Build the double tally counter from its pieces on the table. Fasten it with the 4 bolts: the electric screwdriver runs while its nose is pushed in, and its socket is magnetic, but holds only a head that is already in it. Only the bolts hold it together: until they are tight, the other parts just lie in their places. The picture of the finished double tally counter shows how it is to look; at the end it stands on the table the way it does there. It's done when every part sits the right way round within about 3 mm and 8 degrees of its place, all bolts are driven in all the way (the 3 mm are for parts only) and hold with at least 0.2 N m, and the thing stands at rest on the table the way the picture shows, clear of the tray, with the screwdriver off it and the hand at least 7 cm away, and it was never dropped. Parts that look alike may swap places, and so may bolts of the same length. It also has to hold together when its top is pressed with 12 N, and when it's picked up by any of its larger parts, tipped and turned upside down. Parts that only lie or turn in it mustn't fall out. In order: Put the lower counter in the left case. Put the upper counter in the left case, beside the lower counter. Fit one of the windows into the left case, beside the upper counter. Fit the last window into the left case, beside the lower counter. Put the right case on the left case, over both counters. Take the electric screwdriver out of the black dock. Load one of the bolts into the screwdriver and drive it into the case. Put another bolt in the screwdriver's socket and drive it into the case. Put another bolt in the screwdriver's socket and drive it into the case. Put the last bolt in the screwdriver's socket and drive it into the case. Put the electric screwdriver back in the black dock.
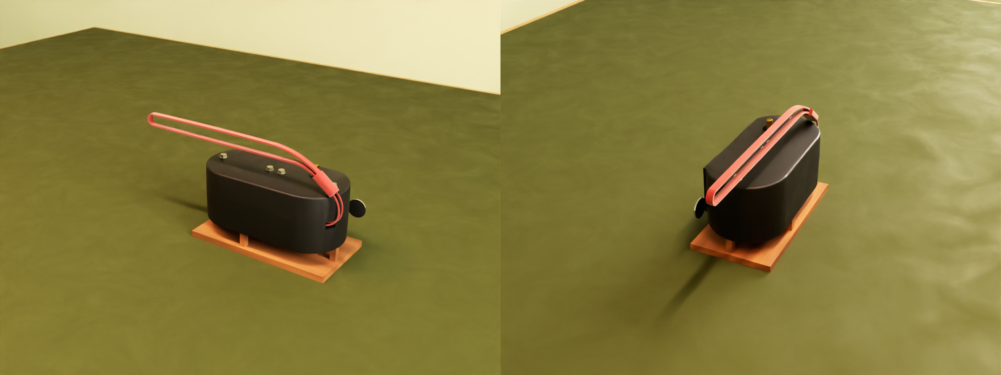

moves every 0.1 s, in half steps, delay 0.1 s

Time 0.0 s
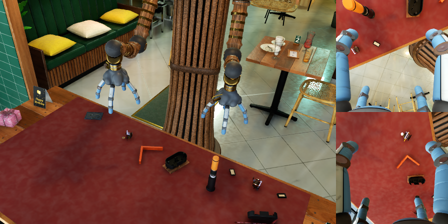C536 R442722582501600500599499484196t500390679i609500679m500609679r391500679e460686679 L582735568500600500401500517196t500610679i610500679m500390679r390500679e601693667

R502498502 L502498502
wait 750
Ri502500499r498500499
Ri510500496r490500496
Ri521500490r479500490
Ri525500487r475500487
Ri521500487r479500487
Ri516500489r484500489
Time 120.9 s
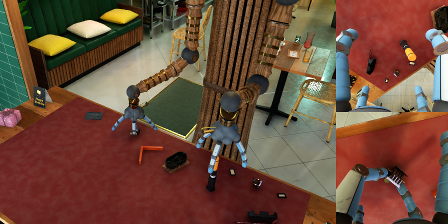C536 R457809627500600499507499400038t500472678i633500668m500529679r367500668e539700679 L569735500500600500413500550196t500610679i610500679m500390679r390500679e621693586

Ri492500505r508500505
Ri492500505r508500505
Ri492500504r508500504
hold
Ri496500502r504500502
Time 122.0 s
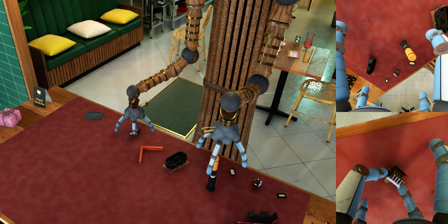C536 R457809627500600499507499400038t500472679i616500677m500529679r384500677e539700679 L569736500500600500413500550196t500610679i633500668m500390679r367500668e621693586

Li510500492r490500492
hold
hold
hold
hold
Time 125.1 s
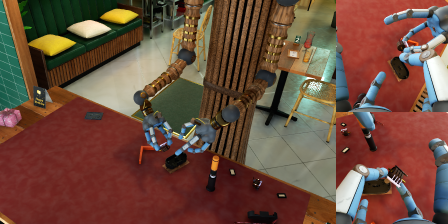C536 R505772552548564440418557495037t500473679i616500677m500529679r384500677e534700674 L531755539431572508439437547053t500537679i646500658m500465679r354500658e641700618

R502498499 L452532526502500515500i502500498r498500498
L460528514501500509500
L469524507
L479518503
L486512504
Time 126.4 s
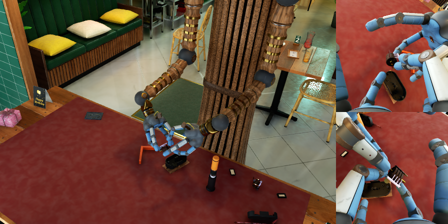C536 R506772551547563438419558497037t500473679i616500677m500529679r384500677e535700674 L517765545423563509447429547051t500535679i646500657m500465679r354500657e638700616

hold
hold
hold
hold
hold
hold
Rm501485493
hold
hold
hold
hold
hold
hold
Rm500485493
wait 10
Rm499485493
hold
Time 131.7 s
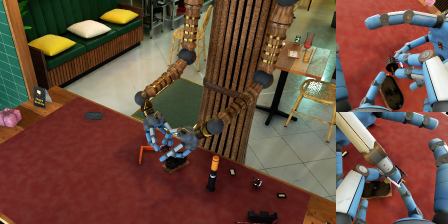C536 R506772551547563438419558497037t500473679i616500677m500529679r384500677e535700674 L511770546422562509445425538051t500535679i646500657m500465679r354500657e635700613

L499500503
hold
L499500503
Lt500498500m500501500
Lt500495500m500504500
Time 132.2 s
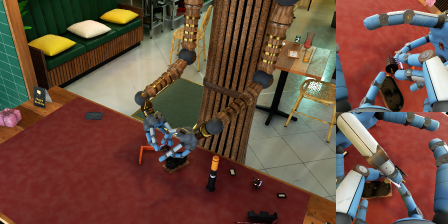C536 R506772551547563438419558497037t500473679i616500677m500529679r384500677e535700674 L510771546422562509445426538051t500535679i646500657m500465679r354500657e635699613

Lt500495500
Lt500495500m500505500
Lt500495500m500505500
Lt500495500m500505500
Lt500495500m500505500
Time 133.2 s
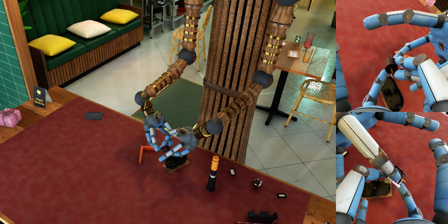C536 R506772551547563438419558497037t500473679i616500677m500529679r384500677e535700674 L510771546422562509445426538031t500525679i646500657m500475679r354500657e635699613

Lt500485493i492500506m500519490r508500506
Lt500487493i492500506r508500506
Li492500506r508500506
Li492500505r508500505
Lt500488494i492500505r508500505
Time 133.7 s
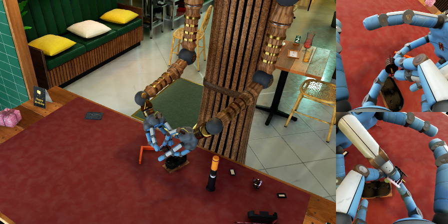C536 R506772551547563438419558497037t500473679i616500677m500530679r384500677e535700674 L510771546422562509445425538027t500522678i635500666m500476678r365500666e635699613

Li492500505r508500505
Li492500505r508500505
Li491500505r509500505
Li491500504r509500504
Li493500503r507500503
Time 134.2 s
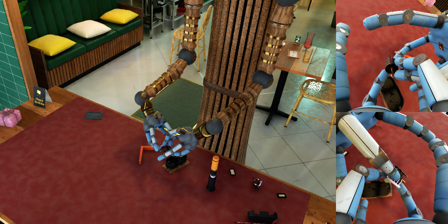C536 R506772551547563438419558497037t500473679i616500677m499530679r384500677e535700674 L510771546422562509445425538027t500522678i623500674m500476678r377500674e635699613

hold
hold
Rm502485493 Li499500501r501500501
Lm499518490
hold
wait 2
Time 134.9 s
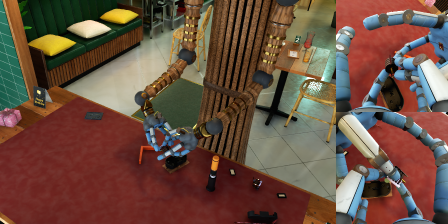C536 R506772551547563438419558497037t500473679i616500677m500530679r384500677e535700674 L510771546422562509445425538027t500522678i616500677m500476678r384500677e635699613

hold
hold
hold
hold
hold
hold
hold
hold
hold
hold
hold
hold
hold
Rt500509496
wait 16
Rt500506498m501491496
Rt500501500m500498500
Rt500499500m500501500
Rt500498500m500501500
Rt500498499m501501499
Rt500497499m501502499
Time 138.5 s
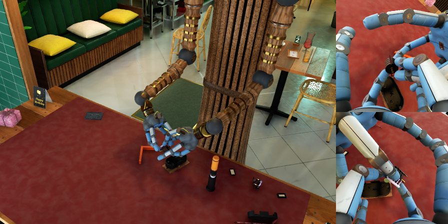C536 R506772551547563438419558497041t500471679i616500677m499532679r384500677e535700674 L510771546422562509445425538027t500522678i616500677m500476678r384500677e635699613

Rt500492500i510500495m501507500r490500495
Ri517500491r483500491
Ri517500490m500504500r483500490
Ri516500489r484500489
R500496504i513500490r487500490 Lt500487493m500518491
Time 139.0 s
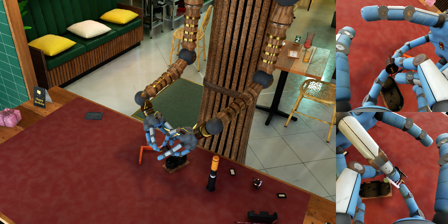C536 R506772551547563438419558497056t500463679i630500669m500538679r370500669e535700674 L510771546422562509445426538027t500523678i616500677m500476678r384500677e635699613

R498492508i510500493r490500493
R490484515i506500496r494500496
R478474527503502501500i503500497r497500497
R464470537505504501500
R454470543511508503500i502500498r498500498
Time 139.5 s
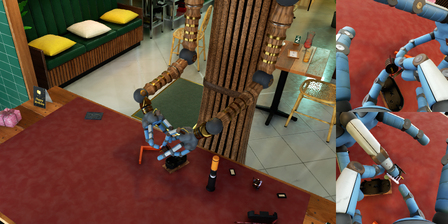C536 R503769555546564438418558498056t500462679i645500659m500538679r355500659e536700675 L510771546422562509445426538027t500522678i616500677m500476678r384500677e635699613

R440474544519514505500i503500497r497500497 L504500502499500498500
R432482542527522507500i503500497r497500497 L505500504499502494500
R426492536536528509500i505500496r495500496 L510502508498504489500
R418504527541534511500i505500496r495500496 L515506514498506480500
R411510522547538512500 L518510519496508474500
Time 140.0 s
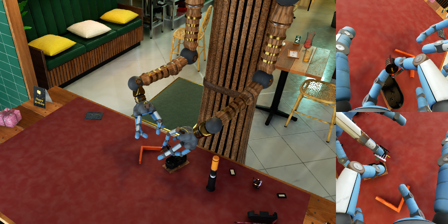C536 R485764566533578446417551523056t500462679i641500662m500538679r359500662e537700677 L511772547425565509443428540027t500522678i616500677m500476678r384500677e635699613

R411510522548538514500 L521510520496510470500
R412506524548538514500 L524510521496510470500
R411506522548538514500 L524510521496510470500
R416506519545534513500e422484453 L522510522498510469500
R430508515537528511500 L521510520498510469500
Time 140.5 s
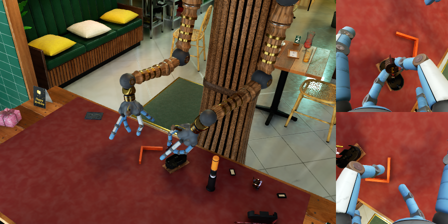C536 R460768574510597477430523568056t500462679i646500657m500538679r354500657e523698667 L517776553446583512430447547027t500522678i616500677m500476678r384500677e633699612

R445508514528522509500 L521510520496510470500
R470504508518514508500 L522510522496510470500
R485500506510508506500 L523510524498510469500
R496498505 L523510524496510470500
L521512525496510470500
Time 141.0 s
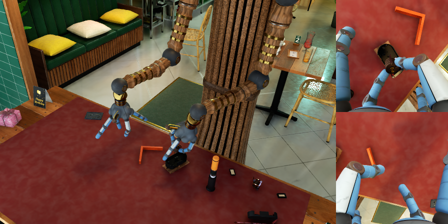C536 R447770577501600500444501583056t500462679i646500657m500538679r354500657e511695660 L524780558473595514422470555027t500522678i616500677m500477678r384500677e628699609

L520516523498510469500
L518518519497510472500
L517524518496510474500
L514526512498508480500
R503498501 L510528508500504488500
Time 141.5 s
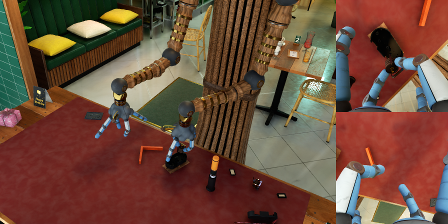C536 R446770578501600500444500583056t500462679i646500657m500538679r354500657e511695660 L530785564501599511423493563027t500522678i616500677m500477678r384500677e620697605

L506528506
L504520502
L504510500
L502506499
L503504501
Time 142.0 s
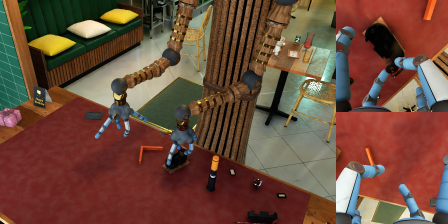C536 R446770577501600500444500583056t500462679i646500657m500538679r354500657e511695660 L531792565506599511424497565027t500522678i616500677m500477678r384500677e617696603

L502500499
L502500499
hold
L503500501
hold
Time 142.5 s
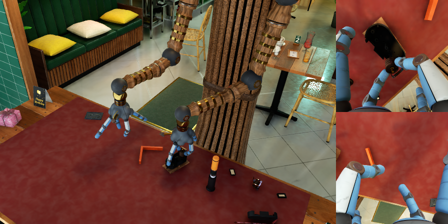C536 R446770577501600500444500583056t500462679i646500657m500538679r354500657e511695660 L531793565506599511424497565027t500522678i616500677m500477678r384500677e617696602

hold
hold
hold
hold
Lm500517491
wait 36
Lm499517491
hold
hold
Lm500517491
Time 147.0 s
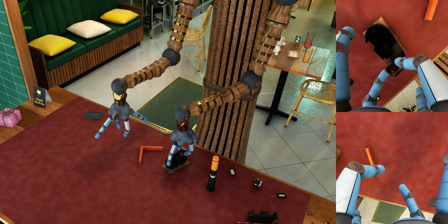C536 R446770577501600500444500583056t500462679i646500657m500538679r354500657e511695660 L531793565506599511424497565027t500522678i616500677m500477678r384500677e617696602

hold
hold
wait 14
L504498502
L504498502502500499500
L502500503503500501500
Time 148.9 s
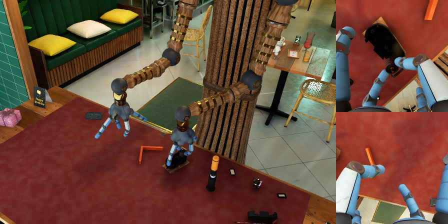C536 R446770577501600500444500583056t500462679i646500657m500538679r354500657e511695660 L531793565506599512424497565027t500522678i616500677m500477678r384500677e617696603

L501502502503498501500
L504504502503498501500
L504504502
L504506502501500502500
L503506501
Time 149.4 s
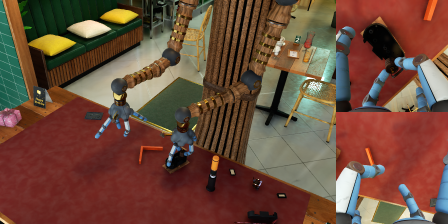C536 R446770577501600500444500583056t500462679i646500657m500538679r354500657e511695660 L531794565506599514423495564027t500522678i616500677m500477678r384500677e617696602

L503506501
L501506502
L501504502
L503502501
L504502500
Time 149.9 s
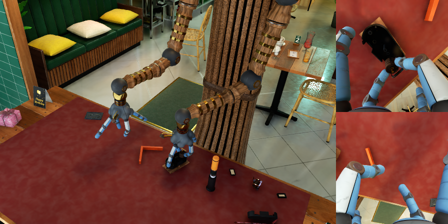C536 R446770577501600500444500583056t500462679i646500657m500538679r354500657e511695660 L531796565505599514423495564027t500522678i616500677m500477678r384500677e616696602

L504502500
L504502500
hold
L503500501
L503500501
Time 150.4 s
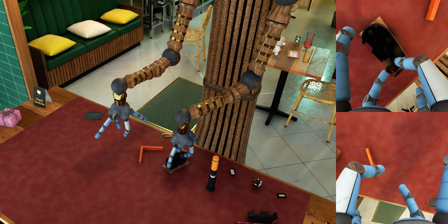C536 R446770577501600500444500583056t500462679i646500657m500538679r354500657e511695660 L531797565505599514423495564027t500522678i616500677m500477678r384500677e616696602

L502500499
L502500499
L504500500
hold
L503500501
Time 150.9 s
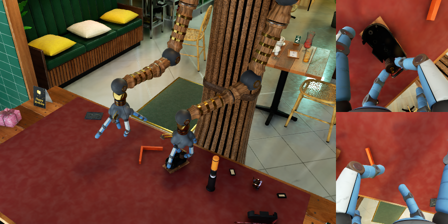C536 R446770577501600500444500583056t500462679i646500657m500538679r354500657e511695660 L531797565505599514423495564027t500522678i616500677m500477678r384500677e616695601

hold
L503500501
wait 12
Lt500486493
hold
hold
hold
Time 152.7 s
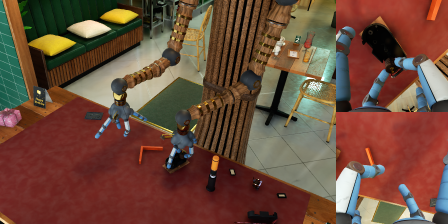C536 R446770577501600500444500583056t500462679i646500657m500538679r354500657e511695660 L531797565505599514423495564026t500522678i616500677m500476678r384500677e616695601

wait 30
L503500501
hold
L501500502
L501502502497500499500
L504506502
L504508502
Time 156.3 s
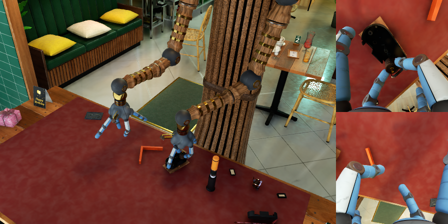C536 R446770577501600500444500583056t500462679i646500657m500538679r354500657e511695660 L531798565505599513423496564026t500522678i616500677m500476678r384500677e616695601

L503508501
L504506500
L503504501
L503504501
L501504502
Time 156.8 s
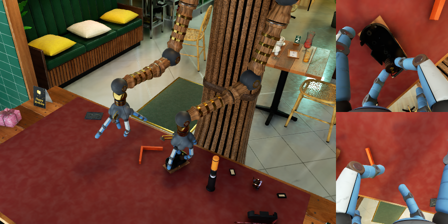C536 R446770577501600500444500583056t500462679i646500657m500538679r354500657e511695660 L531800565506599513423496564026t500522678i616500677m500476678r384500677e615695601

L501504502
L503504501m500517492
hold
L502502499
Lm500518491
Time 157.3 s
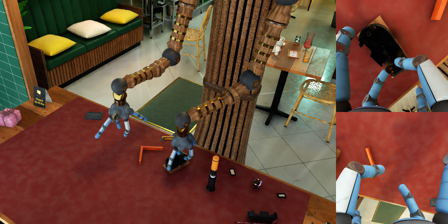C536 R446770577501600500444500583056t500462679i646500657m500538679r354500657e511695660 L531802565506599513423496564026t500522678i616500677m500476678r384500677e615695601

Lt500488493m500518490
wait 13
Lm499518491
hold
hold
hold
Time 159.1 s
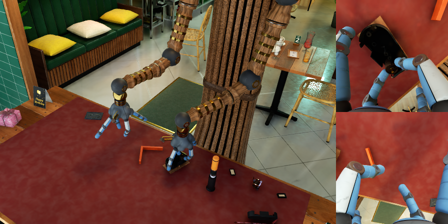C536 R446770577501600500444500583056t500462679i646500657m500538679r354500657e511695660 L531802565506599513423496564026t500522678i616500677m500476678r384500677e614695601

hold
hold
hold
hold
hold
hold
hold
hold
hold
hold
Lm500518490
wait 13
Lt500490494m500515492
Lt500496498m500507497
Lt500501500m500499500
Lt500501500m500499500
Lt500501500m500498500
Lt500502500m500498500
L503498501t500505500i502500499m500496500r498500499
Lt500507500i516500492m500495500r484500492
Li517500491r483500491
Li520500487r480500487
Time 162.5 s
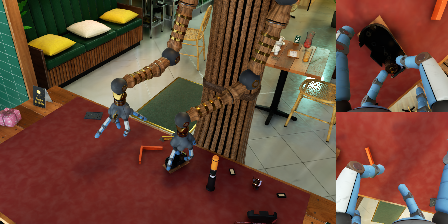C536 R446770577501600500444500583056t500462679i646500657m500538679r354500657e511695660 L531802565506599513423496564038t500529678i620500675m500471678r380500675e614695601

Lt500501501i516500488r484500488
L503492501i512500490r488500490
L503482501i507500494r493500494
L501468502
L502456503i502500498r498500498
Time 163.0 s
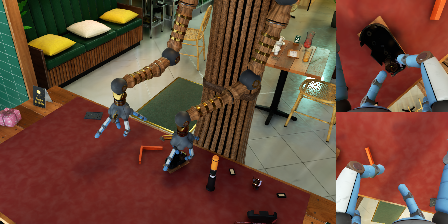C536 R446770577501600500444500583056t500462679i646500657m500538679r354500657e511695660 L531800565505599513423496564044t500532679i644500659m500468678r356500659e615695601

L501446502
L500442500
L502450499
L503468501
L503484501
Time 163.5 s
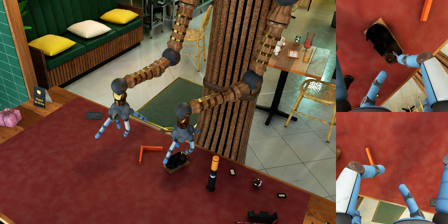C536 R446770578501600500444500583056t500462679i646500657m500538679r354500657e511695660 L531787565505599512423496564044t500532679i646500657m500468678r354500657e619696604

hold
hold
hold
hold
hold
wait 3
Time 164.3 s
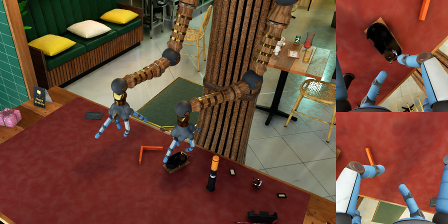C536 R446770577501600500444500583056t500462679i646500657m500538679r354500657e511695660 L531785565506599513423496564044t500532679i646500657m500468678r354500657e618696604

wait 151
Lt500501500m500499501
L509498499500502500500t500507500m500493501
L520500495500506500500
L537502488499514503500
L553504480499522505500
L573504474497530506500
L592508467497536506500
